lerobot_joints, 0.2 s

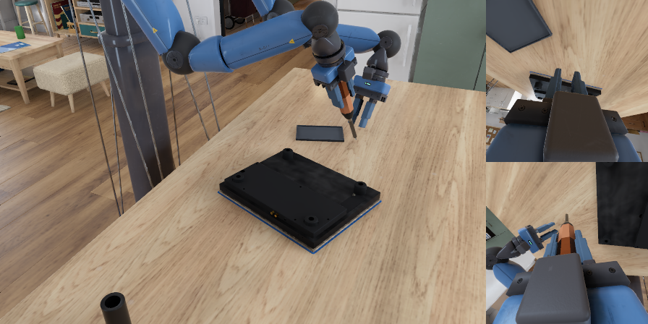R joints -20 24 88 23 -95 41, 564 50 232, 11 45 -88, -25 -85 -47, 31. L joints 11 24 62 23 -97 73, 548 216 92, -10 -43 -90, 99 -13 -5, 23. Torso joints 761. Base. Camera 923 -855 638, -51 69 -52, 82 58 -4
{"right_j1.pos": -19.8, "right_j2.pos": 23.5, "right_j3.pos": 88.1, "right_j4.pos": 22.9, "right_j5.pos": -95.0, "right_j6.pos": 41.3, "right_grip.pos": 33, "left_j1.pos": 10.8, "left_j2.pos": 24.2, "left_j3.pos": 62.2, "left_j4.pos": 22.9, "left_j5.pos": -97.2, "left_j6.pos": 72.8, "left_grip.pos": 25, "t1.pos": 761.0, "forward.pos": 0.0, "left.pos": 0.0, "turn_left.pos": 0.0}

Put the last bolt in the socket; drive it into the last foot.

{"right_j1.pos": -19.2, "right_j2.pos": 31.7, "right_j3.pos": 78.0, "right_j4.pos": 14.2, "right_j5.pos": -99.0, "right_j6.pos": 42.4, "right_grip.pos": 0, "left_j1.pos": 5.0, "left_j2.pos": 21.1, "left_j3.pos": 70.1, "left_j4.pos": 10.4, "left_j5.pos": -95.2, "left_j6.pos": 82.2, "left_grip.pos": 43, "t1.pos": 761.1, "forward.pos": 0.0, "left.pos": -0.1, "turn_left.pos": 0.0}
